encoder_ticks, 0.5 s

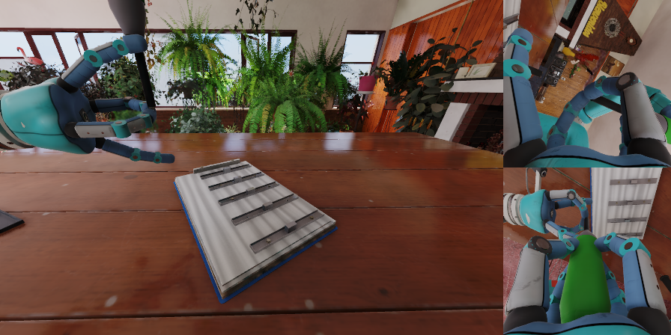R joints 114 31 -68 81 -69 102 28, 426 -12 324, 1 0 -100, -64 -77 0, 26, tips 0 -20 122, 20 0 122, 0 19 122, -20 0 122. L joints 55 46 -60 105 -21 25 -16, 430 -14 190, -1 -100 1, 97 0 25, 0, tips 0 5 110, 75 0 122, 0 -6 111, -75 0 122. Torso joints 357. Base. Head -24 25. Camera 163 -37 220, 83 -36 -42, -40 -92 0
3349,2400,1276,2965,1269,3207,2362,26,0,-20,122,20,0,122,0,19,122,-20,0,122,2677,2577,1361,3245,1813,2337,1861,0,0,5,110,75,0,122,0,-6,111,-75,0,122,357,0,0,2048,1778,2333

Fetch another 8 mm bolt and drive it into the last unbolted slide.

3348,2401,1277,2969,1269,3207,2360,11,1,10,101,-20,-1,88,4,-20,90,18,-1,90,2679,2578,1361,3247,1813,2335,1863,0,0,0,106,75,0,122,0,4,103,-75,0,121,357,0,0,2048,1776,2333
